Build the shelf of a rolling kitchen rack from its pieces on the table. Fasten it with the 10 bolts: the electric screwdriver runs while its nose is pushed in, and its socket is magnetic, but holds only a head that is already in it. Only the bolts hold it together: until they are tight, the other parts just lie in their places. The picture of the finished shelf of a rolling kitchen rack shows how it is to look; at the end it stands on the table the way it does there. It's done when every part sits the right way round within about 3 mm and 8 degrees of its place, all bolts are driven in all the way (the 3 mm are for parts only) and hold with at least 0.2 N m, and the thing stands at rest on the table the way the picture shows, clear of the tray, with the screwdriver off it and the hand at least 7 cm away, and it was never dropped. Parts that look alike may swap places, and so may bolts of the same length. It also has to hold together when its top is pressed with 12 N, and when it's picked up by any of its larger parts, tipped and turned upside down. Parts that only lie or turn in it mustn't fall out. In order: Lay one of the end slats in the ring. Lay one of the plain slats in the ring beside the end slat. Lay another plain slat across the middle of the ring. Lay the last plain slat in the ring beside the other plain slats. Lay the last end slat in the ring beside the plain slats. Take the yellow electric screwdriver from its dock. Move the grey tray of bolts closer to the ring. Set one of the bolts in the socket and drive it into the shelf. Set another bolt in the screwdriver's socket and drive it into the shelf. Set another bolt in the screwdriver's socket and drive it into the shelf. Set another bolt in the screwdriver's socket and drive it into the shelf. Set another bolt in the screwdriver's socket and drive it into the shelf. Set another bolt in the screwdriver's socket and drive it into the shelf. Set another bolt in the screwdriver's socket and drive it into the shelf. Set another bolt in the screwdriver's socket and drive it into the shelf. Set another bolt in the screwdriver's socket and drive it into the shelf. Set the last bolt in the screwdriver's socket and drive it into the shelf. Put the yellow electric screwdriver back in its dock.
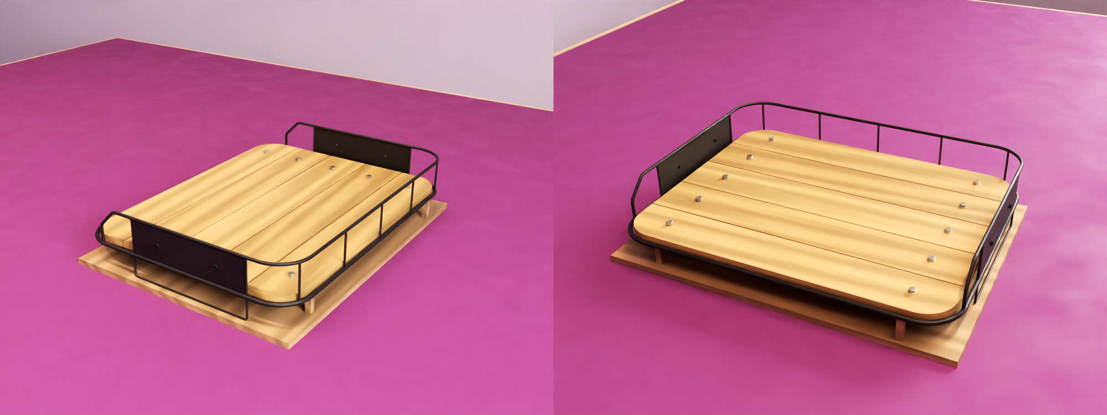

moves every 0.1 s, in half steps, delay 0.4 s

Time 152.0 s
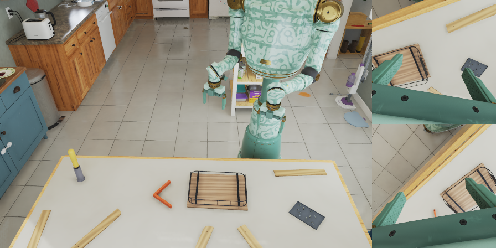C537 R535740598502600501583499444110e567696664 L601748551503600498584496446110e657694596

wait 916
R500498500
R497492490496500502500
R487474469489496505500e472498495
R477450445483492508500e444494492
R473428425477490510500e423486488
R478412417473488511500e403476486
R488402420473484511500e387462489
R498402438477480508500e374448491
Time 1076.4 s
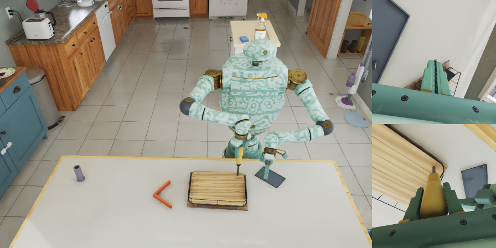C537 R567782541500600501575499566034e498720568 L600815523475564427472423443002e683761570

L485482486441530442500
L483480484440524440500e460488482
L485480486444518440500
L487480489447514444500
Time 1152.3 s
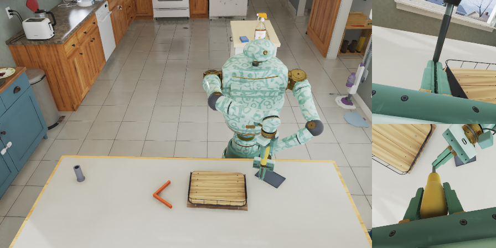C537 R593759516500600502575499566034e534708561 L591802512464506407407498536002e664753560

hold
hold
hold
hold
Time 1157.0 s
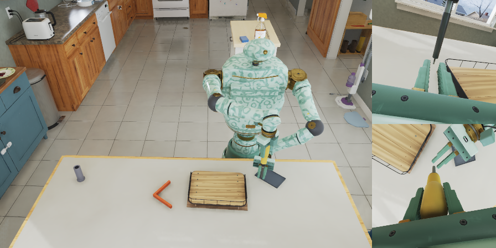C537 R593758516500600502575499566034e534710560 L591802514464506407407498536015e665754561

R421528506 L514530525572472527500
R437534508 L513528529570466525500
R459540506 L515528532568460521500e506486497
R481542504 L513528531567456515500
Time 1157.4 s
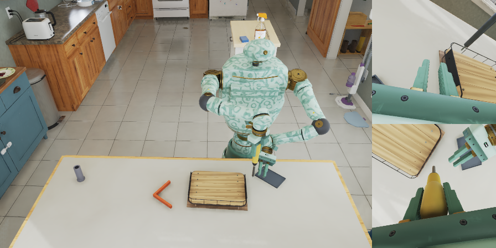C537 R580758517500600501575499566034e521710561 L595809523468540414408465518015e673752562

R496534504 L513526529565452509497
R498524504 L513524531564448504500
R498514504 L513522531560446500506
R498506502 L515518530555448493500
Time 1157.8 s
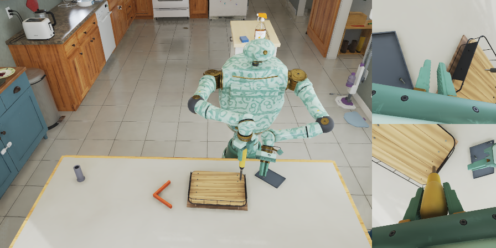C537 R566766518500600501575499566034e508716564 L599817530476575438418450471013e677749561

L514516525547456491500
R502496502 L508518517531472493500
L503516510515486495500
L504510504
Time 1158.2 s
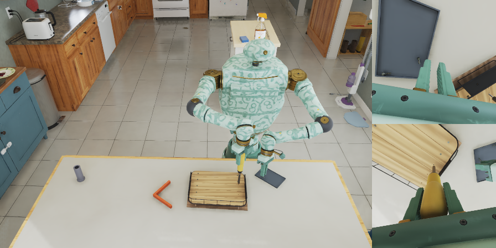C537 R565772518500600502575499566034e507719564 L602824539490596473442472423013e674748560

hold
hold
hold
hold
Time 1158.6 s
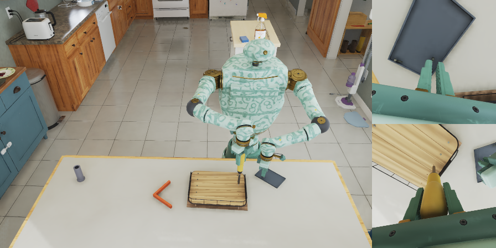C537 R565773518500600502575499566034e507720564 L603827544498600496462496408009e669748559

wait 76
R500500502
R500506502
R500510500
R500510500
R500510502
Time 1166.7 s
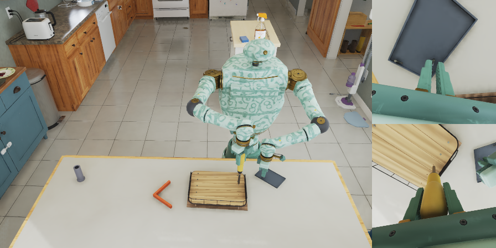C537 R565772518500600502575499566034e507720564 L604828544498600496462496408009e669748559

R498508502
R498508502
R500510500
R500510500
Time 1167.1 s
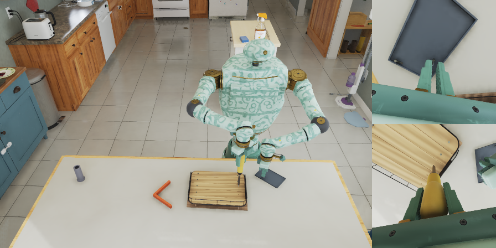C537 R565775518500600502575499566034e507721564 L604828544498600496462496408009e669748559

R500510502
R500510502
R500510502
R500510502
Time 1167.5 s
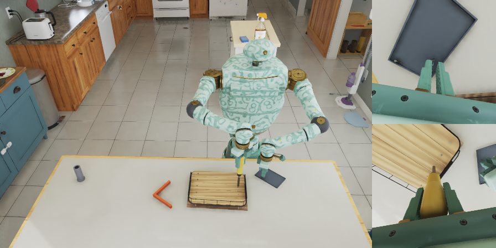C537 R565777518500600502575499566034e507723564 L604828544498600496462496408009e669748559

hold
R498508500
hold
R500508502
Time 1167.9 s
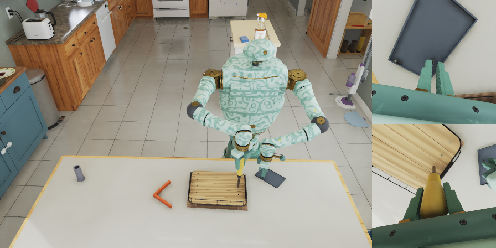C537 R565780518500600501575499566034e507724564 L604828544498600496462496408009e669748559

hold
hold
hold
hold
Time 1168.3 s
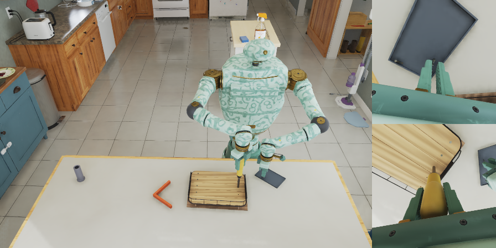C537 R565781518500600502575499566034e507725564 L604828544498600496462496408009e669748559

R498508500e500498500
hold
R500508500
R500510502
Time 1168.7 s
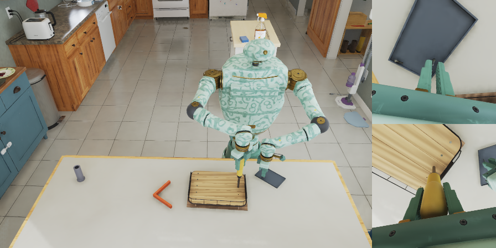C537 R565781518500600501575499566034e507725564 L604828544498600496462496408009e669748559

L502504500500498500500
L508508499500494500500
L510514497500494500500
L510516497500494500500
